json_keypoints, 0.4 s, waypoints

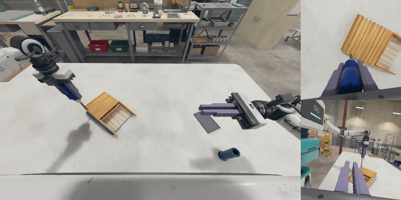R 339 -192 304, 0 100 0, 100 0 0, 10. L 490 406 197, 0 0 -100, -1 -100 0, 37. Base. Head 0 52. Camera 145 0 610, 62 0 -79, 0 -100 0
{"right": {"points": [339.3, -312.4, 304.3, 324.6, -192.4, 304.1, 354.4, -192.4, 304.0]}, "left": {"points": [490.5, 406.6, 317.2, 490.2, 377.7, 197.3, 490.5, 434.4, 197.0]}, "base": [0.0, 0.0, 0.000], "head": [0.002, 0.907]}

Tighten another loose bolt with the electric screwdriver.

{"right": {"points": [339.0, -312.4, 304.7, 324.4, -192.4, 304.3, 354.3, -192.5, 304.2]}, "left": {"points": [490.2, 406.6, 317.2, 490.6, 396.0, 197.2, 490.8, 416.1, 197.1]}, "base": [-0.1, 0.0, 0.000], "head": [0.003, 0.909]}
